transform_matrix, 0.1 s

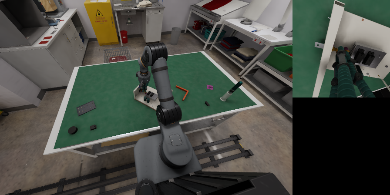R 600 39 58, 0 1 -100, 26 -97 -1, 10. Base. Camera 11 152 747, 58 -13 -80, -22 -98 0
matrix: 0.965 0.261 0.002 0.600 0.261 -0.965 0.008 0.039 0.004 -0.007 -1.000 0.058; gripper: 0.010
base: 0.000 0.000 0.000

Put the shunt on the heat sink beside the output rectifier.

matrix: 0.965 0.261 0.001 0.600 0.261 -0.965 0.007 0.039 0.003 -0.007 -1.000 0.057; gripper: 0.024
